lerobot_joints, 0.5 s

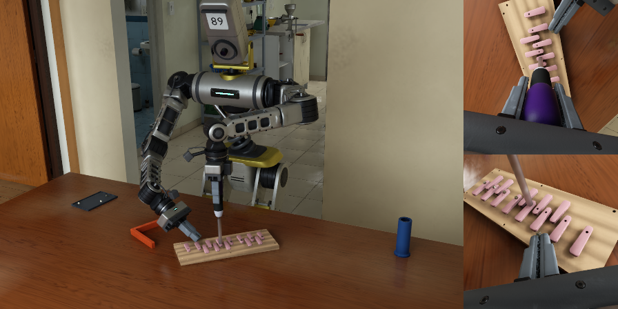R joints 46 2 -49 48 -93 57 -75, 524 100 30, 3 82 -57, 100 -3 0, 2. L joints 96 34 -100 81 -85 84 -29, 518 181 180, 0 1 -100, -97 -26 0, 34. Torso joints 402. Base. Camera 1817 891 829, -84 -43 -33, -45 89 -2
{"right_j1.pos": 46.3, "right_j2.pos": 1.5, "right_j3.pos": -48.8, "right_j4.pos": 47.7, "right_j5.pos": -92.6, "right_j6.pos": 57.5, "right_j7.pos": -75.1, "right_grip.pos": 2, "left_j1.pos": 95.6, "left_j2.pos": 34.0, "left_j3.pos": -100.4, "left_j4.pos": 80.9, "left_j5.pos": -84.6, "left_j6.pos": 84.1, "left_j7.pos": -28.9, "left_grip.pos": 31, "t1.pos": 402.4, "forward.pos": 0.0, "left.pos": 0.0, "turn_left.pos": 0.0}

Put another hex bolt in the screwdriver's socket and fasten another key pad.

{"right_j1.pos": 46.4, "right_j2.pos": 1.2, "right_j3.pos": -49.0, "right_j4.pos": 46.8, "right_j5.pos": -92.8, "right_j6.pos": 57.5, "right_j7.pos": -75.4, "right_grip.pos": 3, "left_j1.pos": 95.1, "left_j2.pos": 34.0, "left_j3.pos": -100.6, "left_j4.pos": 80.6, "left_j5.pos": -84.6, "left_j6.pos": 83.5, "left_j7.pos": -29.2, "left_grip.pos": 22, "t1.pos": 401.8, "forward.pos": -0.2, "left.pos": 0.0, "turn_left.pos": 0.0}
